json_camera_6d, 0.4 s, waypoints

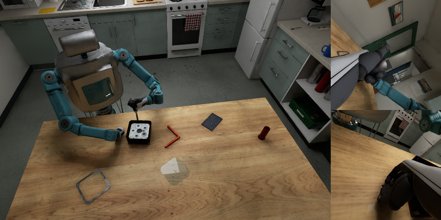R -331 195 1370, -16 62 77, 41 -67 62, 5, tips 18 33 106, 18 61 108, 7 44 74. L -244 -63 1149, -94 -31 -13, 18 -79 58, 0, tips 65 -96 79, 21 -31 70, 5 -32 60. Base. Camera 1902, -3 -67 -75
{"right": {"position": [-0.331, 0.195, 1.370], "rotation": [-0.899, -0.413, 0.146, 0.409, -0.672, 0.618], "gripper": 0.005, "thumb": [0.018, 0.033, 0.106], "index": [0.018, 0.061, 0.108], "middle": [0.007, 0.044, 0.074]}, "left": {"position": [-0.244, -0.063, 1.149], "rotation": [0.281, -0.529, -0.801, 0.176, -0.792, 0.584], "gripper": 0.000, "thumb": [0.065, -0.096, 0.079], "index": [0.021, -0.031, 0.070], "middle": [0.005, -0.032, 0.060]}, "base": [0.000, 0.000, 0.000]}

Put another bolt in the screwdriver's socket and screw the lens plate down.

{"right": {"position": [-0.331, 0.198, 1.373], "rotation": [-0.902, -0.407, 0.142, 0.402, -0.674, 0.620], "gripper": 0.005, "thumb": [0.018, 0.033, 0.106], "index": [0.018, 0.061, 0.108], "middle": [0.007, 0.044, 0.073]}, "left": {"position": [-0.244, -0.064, 1.149], "rotation": [0.277, -0.530, -0.801, 0.175, -0.792, 0.585], "gripper": 0.000, "thumb": [0.064, -0.096, 0.079], "index": [0.022, -0.032, 0.065], "middle": [0.005, -0.034, 0.058]}, "base": [0.000, 0.000, 0.000]}
